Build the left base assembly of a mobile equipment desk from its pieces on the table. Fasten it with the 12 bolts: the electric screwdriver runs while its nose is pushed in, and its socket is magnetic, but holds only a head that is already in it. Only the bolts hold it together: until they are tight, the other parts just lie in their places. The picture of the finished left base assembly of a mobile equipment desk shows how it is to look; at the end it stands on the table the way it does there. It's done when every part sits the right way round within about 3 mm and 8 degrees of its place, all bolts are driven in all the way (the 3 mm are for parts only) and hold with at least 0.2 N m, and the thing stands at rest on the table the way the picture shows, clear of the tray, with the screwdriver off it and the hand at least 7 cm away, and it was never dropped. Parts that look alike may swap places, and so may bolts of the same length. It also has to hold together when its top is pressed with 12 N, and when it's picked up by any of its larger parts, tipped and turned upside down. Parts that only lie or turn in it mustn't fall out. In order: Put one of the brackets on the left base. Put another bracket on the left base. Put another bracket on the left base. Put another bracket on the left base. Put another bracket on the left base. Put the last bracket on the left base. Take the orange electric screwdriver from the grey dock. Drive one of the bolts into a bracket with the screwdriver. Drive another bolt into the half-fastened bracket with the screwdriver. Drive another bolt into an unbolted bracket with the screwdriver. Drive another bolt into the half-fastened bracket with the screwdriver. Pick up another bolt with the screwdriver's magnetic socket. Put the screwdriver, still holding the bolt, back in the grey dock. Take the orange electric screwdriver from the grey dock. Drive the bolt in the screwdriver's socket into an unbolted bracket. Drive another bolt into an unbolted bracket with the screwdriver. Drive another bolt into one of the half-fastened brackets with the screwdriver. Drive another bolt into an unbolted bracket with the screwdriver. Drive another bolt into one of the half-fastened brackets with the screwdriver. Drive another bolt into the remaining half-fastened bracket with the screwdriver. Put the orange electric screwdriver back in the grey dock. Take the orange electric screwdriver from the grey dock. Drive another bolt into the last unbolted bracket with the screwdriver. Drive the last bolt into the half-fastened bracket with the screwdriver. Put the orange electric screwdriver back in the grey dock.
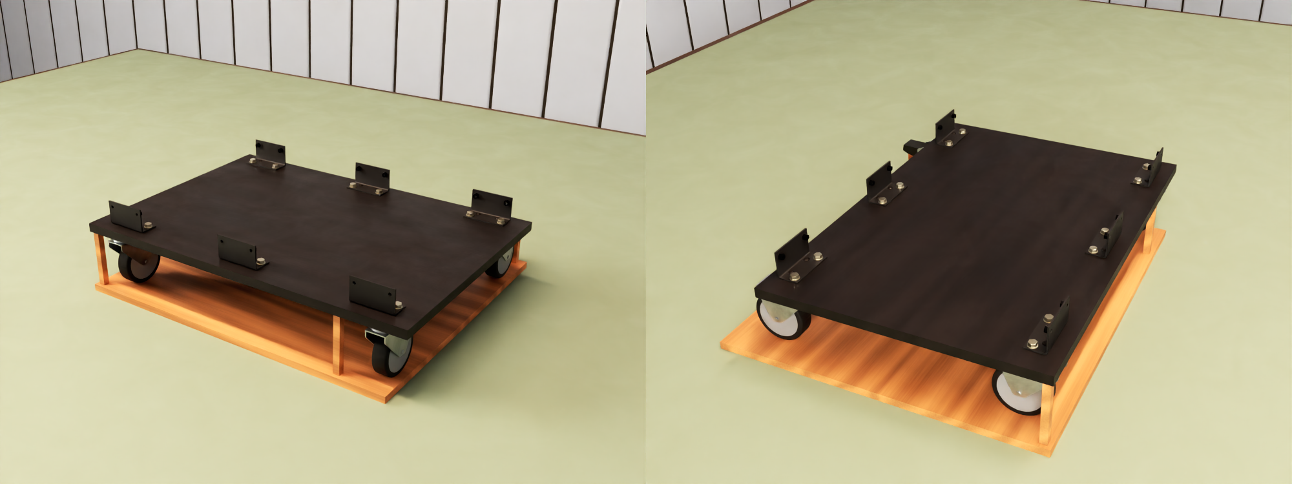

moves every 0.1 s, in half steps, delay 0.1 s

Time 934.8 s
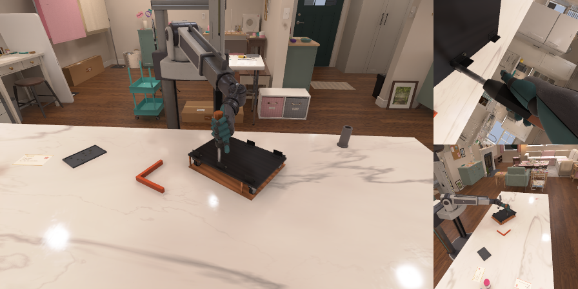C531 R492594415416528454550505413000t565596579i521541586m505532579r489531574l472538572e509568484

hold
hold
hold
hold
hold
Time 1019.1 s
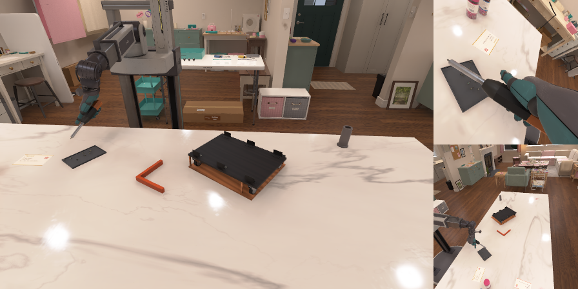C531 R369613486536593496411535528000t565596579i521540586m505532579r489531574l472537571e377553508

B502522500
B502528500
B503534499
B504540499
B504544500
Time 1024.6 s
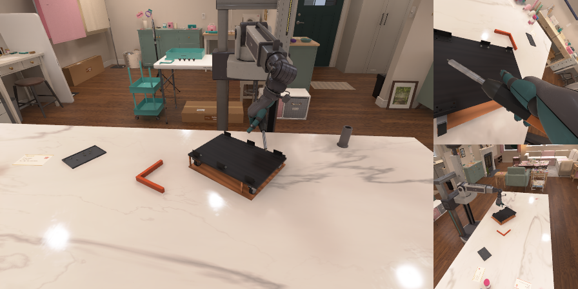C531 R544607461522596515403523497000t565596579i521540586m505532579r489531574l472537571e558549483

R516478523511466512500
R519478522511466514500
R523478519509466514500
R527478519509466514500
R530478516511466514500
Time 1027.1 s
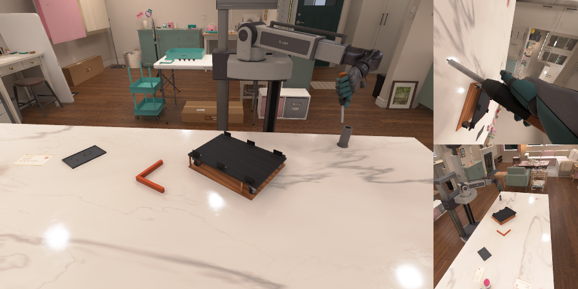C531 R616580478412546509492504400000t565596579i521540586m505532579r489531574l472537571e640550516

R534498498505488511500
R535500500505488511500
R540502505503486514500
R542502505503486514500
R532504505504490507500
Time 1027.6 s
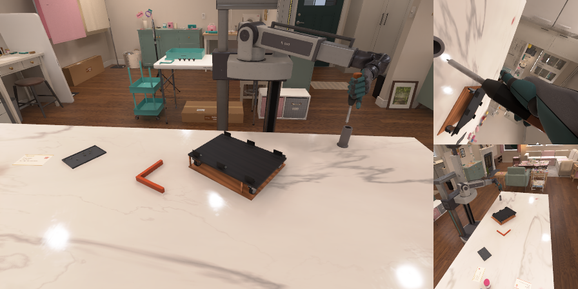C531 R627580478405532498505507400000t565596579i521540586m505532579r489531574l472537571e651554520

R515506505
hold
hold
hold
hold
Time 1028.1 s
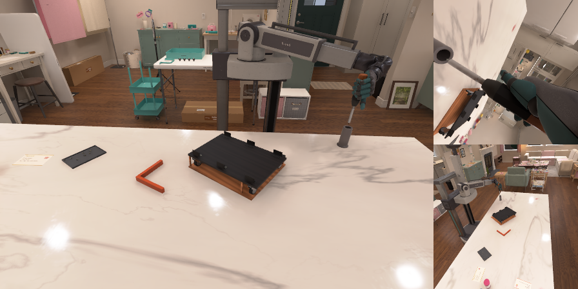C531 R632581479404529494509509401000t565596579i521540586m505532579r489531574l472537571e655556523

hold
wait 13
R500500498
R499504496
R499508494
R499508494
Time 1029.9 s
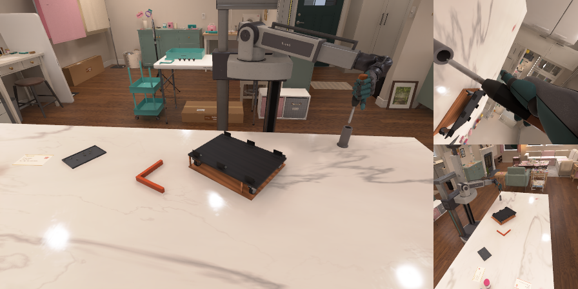C531 R632581479404529494509509401000t565596579i521540586m505532579r489531574l472537571e655557522

R499508494
R499510496
R497510497
R498510498
R498510498
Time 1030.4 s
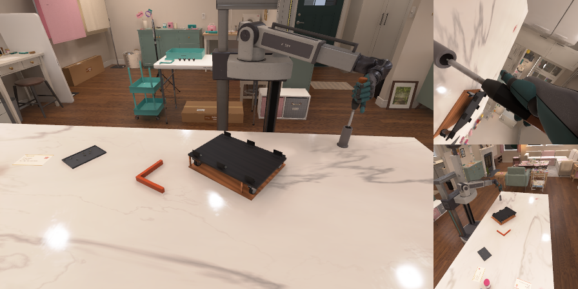C531 R632584478404529494509509401000t565596579i521540586m505532579r489531574l472537571e655559522

R500510498
R500510498
R500510498
R498508498
R497504497
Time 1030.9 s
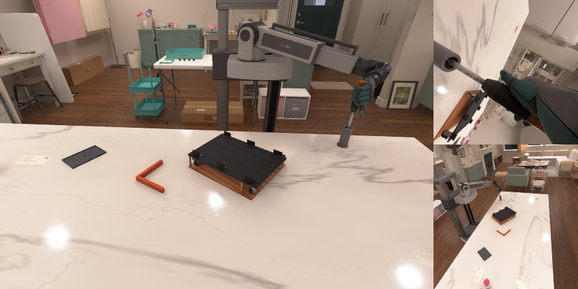C531 R632587478404529494509509401000t565596579i521540586m505532579r489531574l472537571e655562521

hold
hold
hold
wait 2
R498500498
R498506498
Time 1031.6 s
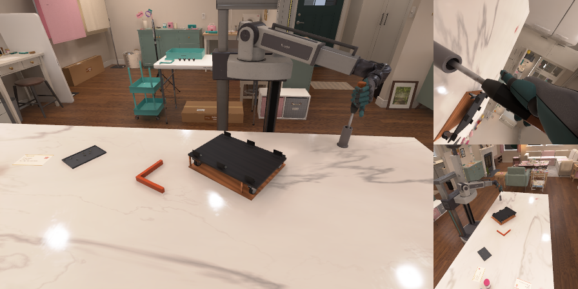C531 R632588478404529494509509401000t565596579i521540586m505532579r489531574l472537571e655562521

R498516498
R498530500
R498544500
R498550500
R500546500
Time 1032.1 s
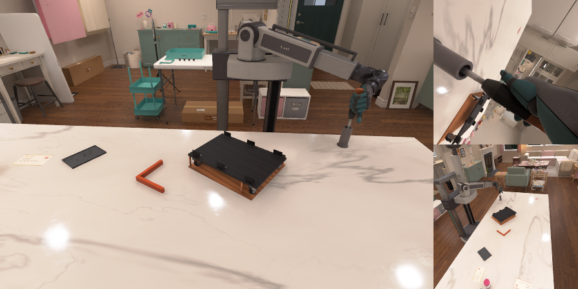C531 R632598478404528494509509401000t565596579i521540586m505532579r489531574l472537571e656571521

R498534498
R497520497
R497508497
R497500497501500496500
R498498498
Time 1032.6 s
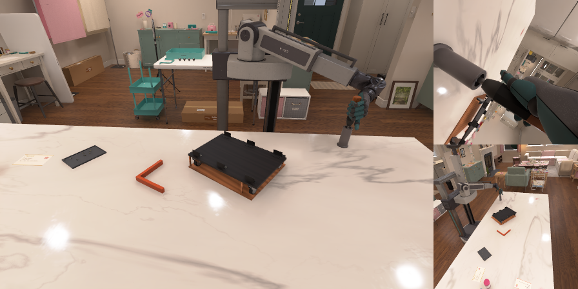C531 R632603478404529494509509401000t565596579i521540586m505532579r489531574l472537571e656575521

hold
hold
R500500498
hold
R499502496500500500500
R499506496
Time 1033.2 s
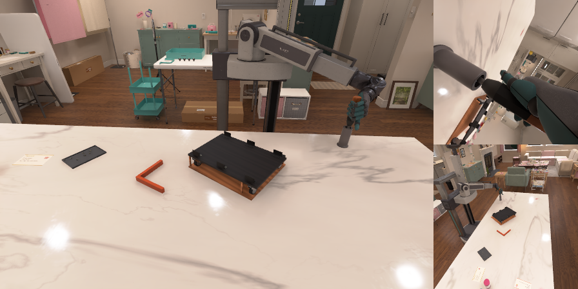C531 R632603478405530494509509401000t565596579i521540586m505532579r489531574l472537571e656575521

R498508498
R498508500
R498508500
R498508498
R498508498
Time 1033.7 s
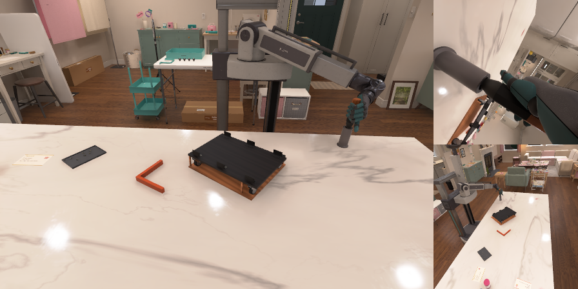C531 R632606478404529494509509401000t565596579i521540586m505532579r489531574l472537571e656577521

hold
R498502498
hold
hold
hold
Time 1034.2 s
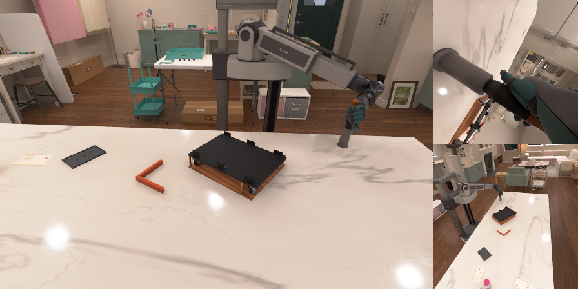C531 R632607478404529494509509401000t565596579i521540586m505532579r489531574l472537571e656578521

hold
Rt499500501m500500493r500500495
Ri500504503m500505506r500504507l500504506
Ri501521516m500528529r499527529l498517519
Ri502542523m500555535r498545535l495536524
R498500498m500552526r498548526l496531517
R498500498500500500500i501524508m500532509
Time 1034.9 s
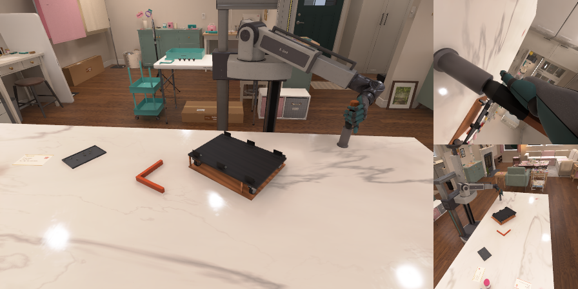C531 R632607478405529494509509401000t565595580i522560602m505557606r488553601l471553589e656578521

Ri501513501m500514501r499516502l499509501
hold
hold
Rt499500500
hold
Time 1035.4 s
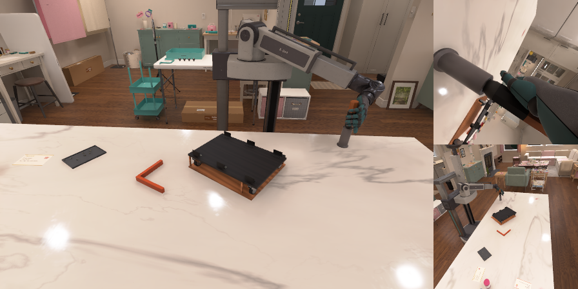C531 R632607478405529494509509401000t565596580i524588609m505592615r486586611l468576596e656578521

hold
hold
hold
Rt501500500
R501500496
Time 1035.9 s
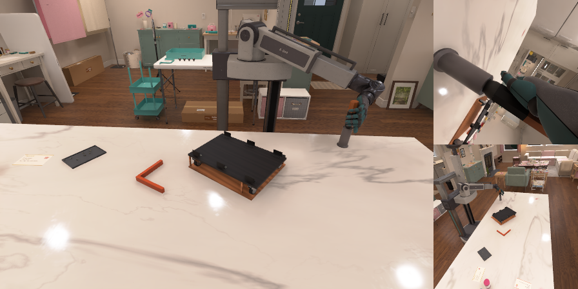C531 R632607478405529494509509401000t563596580i524588609m505592615r486587611l468576596e656578521

R510500491
R523500483
R535500474
R549498462
R559498454
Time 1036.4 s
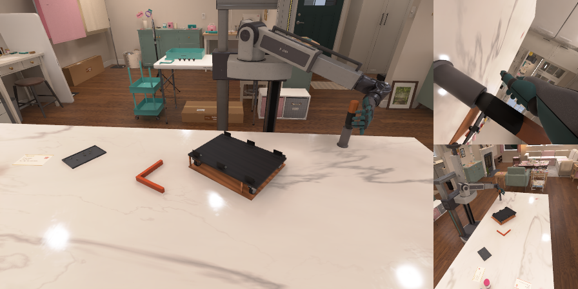C531 R640607472404529494508509401000t564596580i524588609m505592615r486587611l468576596e664579516

R565496450
R559496454
R543500465
R526500478
R510500490
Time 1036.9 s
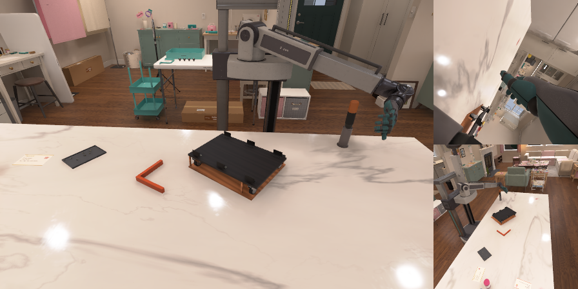C531 R654607463404529495508509401000t564596580i524588609m505592615r486587611l468576596e677579506

hold
hold
hold
hold
hold
hold
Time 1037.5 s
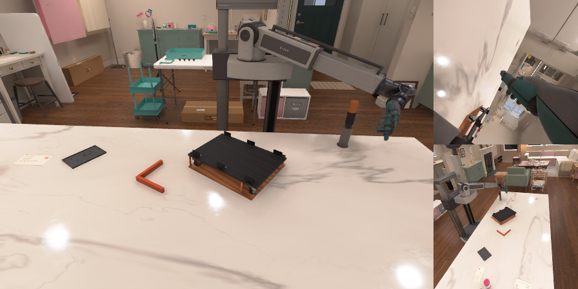C531 R655607462405529494509509401000t564596580i524588609m505592615r486587611l468576596e678579506

hold
hold
hold
hold
hold
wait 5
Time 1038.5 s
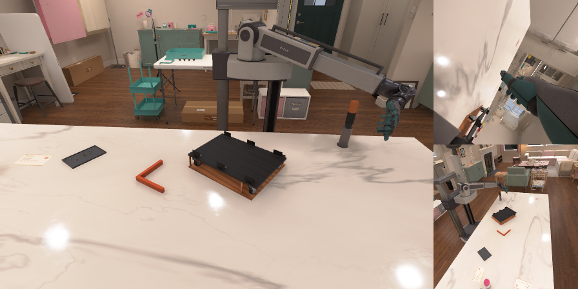C531 R655607462405529494509509401000t564596580i524588609m505592615r486587611l468576596e678579506

hold
hold
hold
hold
hold
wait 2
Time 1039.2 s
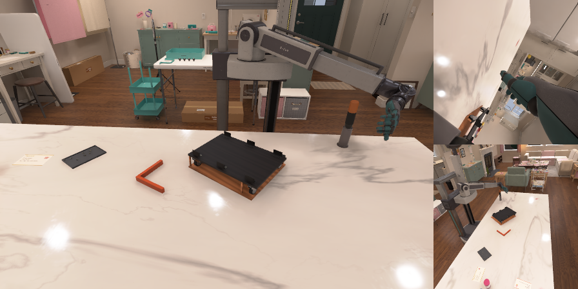C531 R655607462405529494509509401000t564596580i524588609m505592615r486587611l468576596e678579506

hold
hold
hold
hold
hold
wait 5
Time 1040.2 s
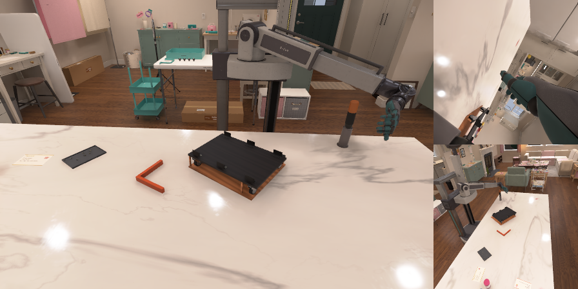C531 R655607462405529494509509401000t564596580i524588609m505592615r486587611l468576596e678579506

hold
hold
hold
hold
hold
hold
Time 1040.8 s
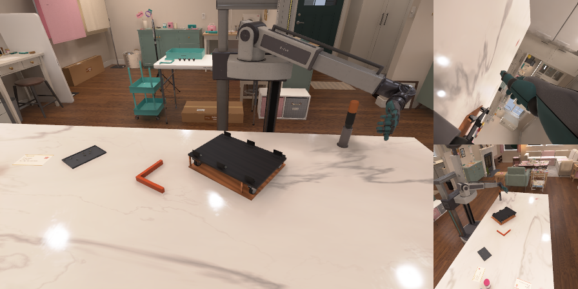C531 R655607462405529494509509401000t564596580i524588609m505592615r486587611l468576596e678579506

hold
hold
hold
hold
hold
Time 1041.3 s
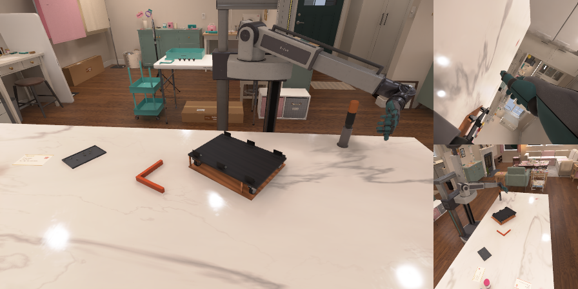C531 R655607462405529494509509401000t564596580i524588609m505592615r486587611l468576596e678579506

hold
hold
hold
hold
hold
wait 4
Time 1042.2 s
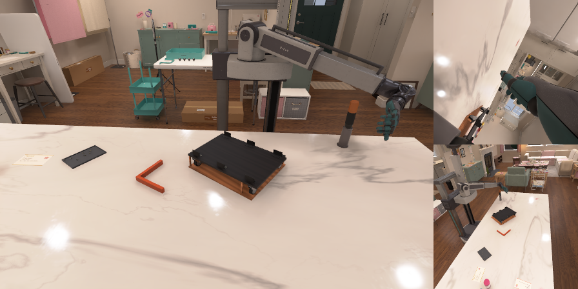C531 R655607462405529494509509401000t564596580i524588609m505592615r486587611l468576596e678579506

hold
hold
hold
hold
hold
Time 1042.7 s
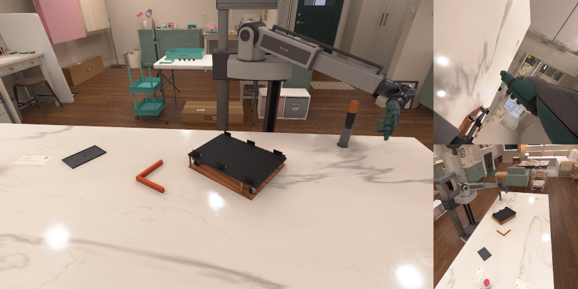C531 R655607462405529494509509401000t564596580i524588609m505592615r486587611l468576596e678579506

hold
hold
hold
hold
hold
hold
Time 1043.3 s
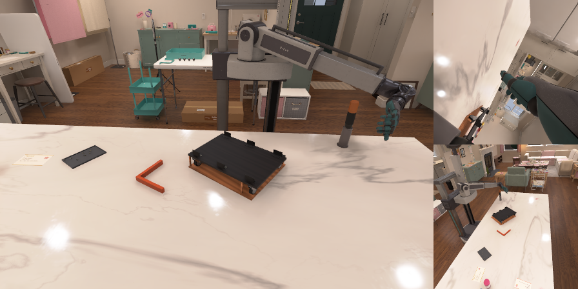C531 R655607462405529494509509401000t564596580i524588609m505592615r486587611l468576596e678579506

hold
hold
hold
hold
hold
hold
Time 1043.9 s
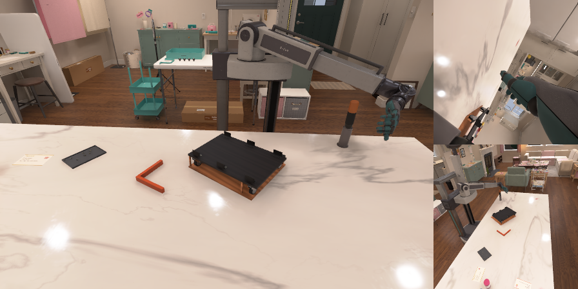C531 R655607462405529494509509401000t564596580i524588609m505592615r486587611l468576596e678579506

hold
hold
hold
hold
hold
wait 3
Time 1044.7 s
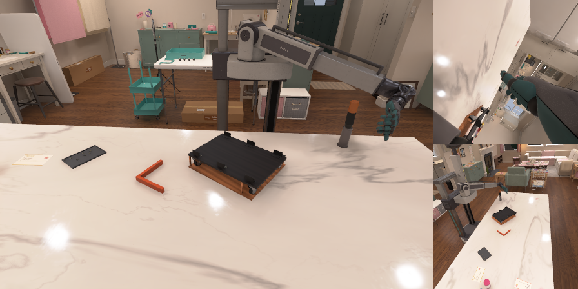C531 R655607462405529494509509401000t564596580i524588609m505592615r486587611l468576596e678579506

hold
hold
hold
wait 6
R499498504500498500500
R499496513500492500500
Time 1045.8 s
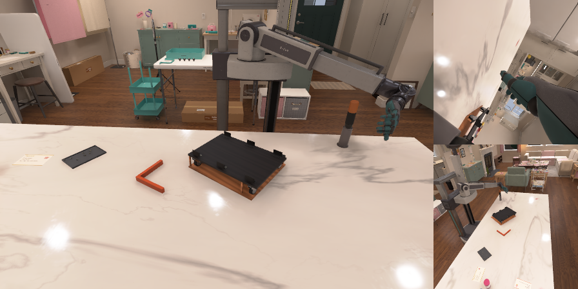C531 R655607462405529494509509401000t564596580i524588609m505592615r486587611l468576596e678579506

R496494530500484500500
R495494548498476502500
R492500555498472502500
R493508549500474500500
R493510534500482500500
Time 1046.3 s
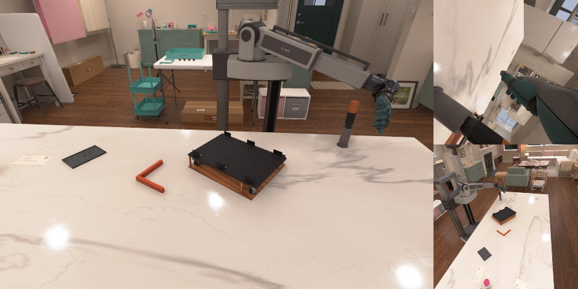C531 R654606473407528476528508404000t564596580i524588609m505592615r486587611l468576596e672579521

R496508519500490500500
R497506507500496500500
R498502500
hold
hold
